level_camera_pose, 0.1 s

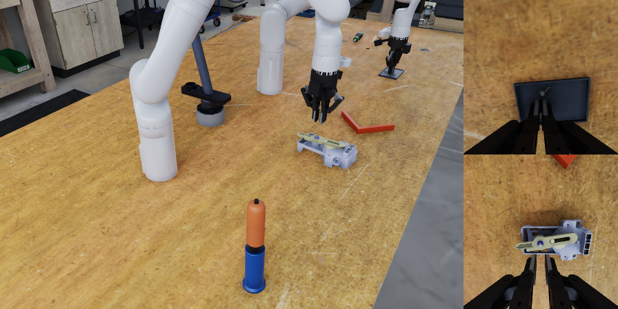R 252 562 1046, 1 100 1, 77 0 -63, 13. L 680 663 1637, 0 100 0, 67 0 75, 3. Camera 692, -1 56 83, 100 1 0
R563641511501600501577500437013 L670666659500600500567500575003

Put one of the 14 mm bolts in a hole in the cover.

R563640511500600501578500437014 L670666659500600500567500574000
